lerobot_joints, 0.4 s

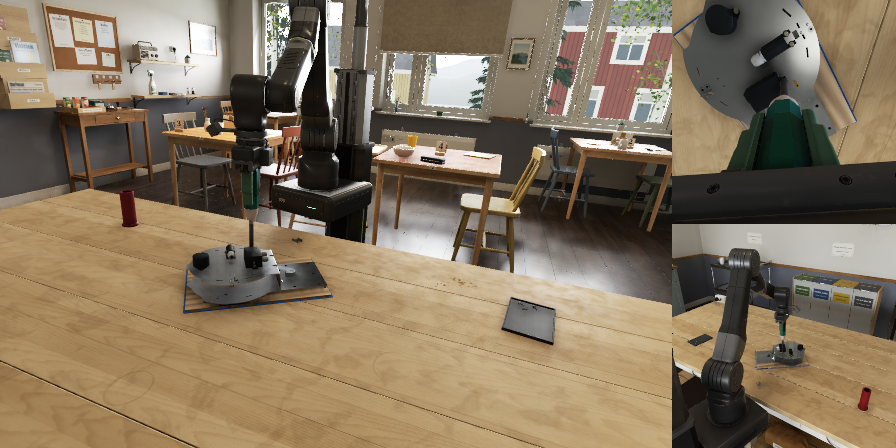R joints -26 41 77 -1 62 -88, 575 181 964, 0 -1 -100, -91 -42 1, 31. Torso joints 463. Base. Camera 1214 813 1227, -80 -50 -34, -55 84 5
{"j1.pos": -26.5, "j2.pos": 41.2, "j3.pos": 76.6, "j4.pos": -0.5, "j5.pos": 62.3, "j6.pos": -87.7, "grip.pos": 28, "t1.pos": 462.8, "forward.pos": 0.0, "left.pos": 0.0, "turn_left.pos": 0.0}

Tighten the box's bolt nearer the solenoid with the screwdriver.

{"j1.pos": -26.4, "j2.pos": 41.5, "j3.pos": 76.8, "j4.pos": -0.6, "j5.pos": 61.9, "j6.pos": -87.6, "grip.pos": 19, "t1.pos": 462.6, "forward.pos": 0.0, "left.pos": -0.2, "turn_left.pos": 0.0}
